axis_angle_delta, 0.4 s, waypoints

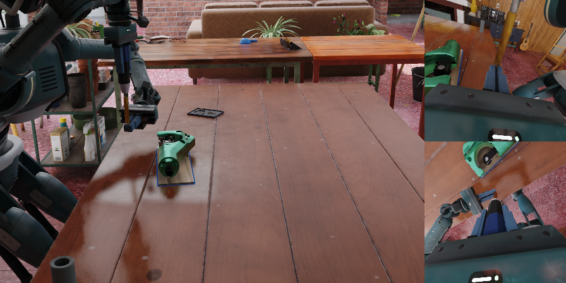R 331 0 265, 1 -1 -100, -31 -95 1, 31. L 331 7 82, -18 -98 -13, -98 18 0, 4. Base. Camera 631 -1541 591, -3 94 -34, 100 2 -2

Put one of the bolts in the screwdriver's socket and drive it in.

right position: 0.1 0.2 0.1; rotation: 0.01 0.02 1.00 30.8; gripper: 0.0
left position: -0.1 0.1 0.1; rotation: 0.57 -0.17 0.80 0.2; gripper: 0.0
base: 0.0 0.0 0.0
